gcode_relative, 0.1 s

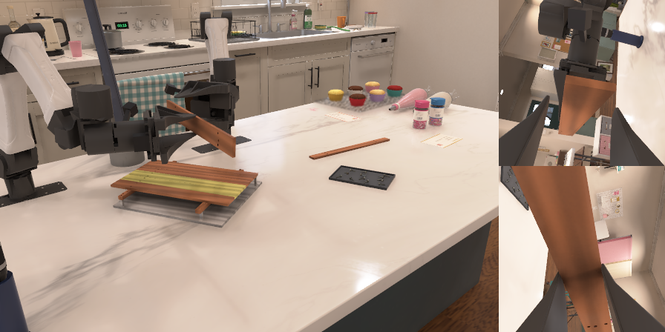R 449 -23 974, 37 93 -3, 3 2 100, 34. L 331 16 977, 56 -83 1, -3 -3 -100, 57. Camera 1176 -420 1209, -75 55 -37, 60 80 -3

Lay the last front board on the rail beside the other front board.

T1 G91 G1 X0.0 Y0.0 Z0.0 A0.0 B0.0 C0.0 S31.1
T2 G91 G1 X0.3 Y-1.5 Z-0.1
